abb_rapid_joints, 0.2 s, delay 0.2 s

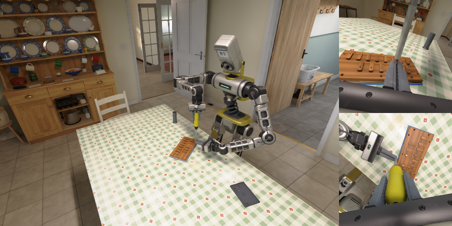R joints 93 10 -85 93 -87 95 23, 401 28 284, 0 1 -100, 86 -50 0, 32. L joints 9 35 -42 92 -53 36 -102, 395 33 85, 30 -94 -15, -95 -31 1, 2. Torso joints 456. Base. Camera 1137 885 936, -46 -76 -47, -84 54 -5
T_ROB_R: MoveAbsJ [92.6,10.1,-85.2,92.7,-87.2,94.8,23.4], vmax, fine, tool0;
T_ROB_R: g_MoveTo 32.2;
T_ROB_L: MoveAbsJ [8.6,34.7,-41.9,91.8,-53.4,36.0,-101.6], vmax, fine, tool0;
T_ROB_L: g_MoveTo 1.6;
Set_torso [456.3];
Set_base [0.0,0.0,0.0];

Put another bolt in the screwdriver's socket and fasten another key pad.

T_ROB_R: MoveAbsJ [92.8,10.3,-85.4,93.4,-87.2,94.7,30.9], vmax, fine, tool0;
T_ROB_R: g_MoveTo 0.0;
T_ROB_L: MoveAbsJ [8.6,34.7,-41.8,91.8,-53.3,36.1,-101.7], vmax, fine, tool0;
T_ROB_L: g_MoveTo 0.0;
Set_base [-0.1,0.0,0.0];
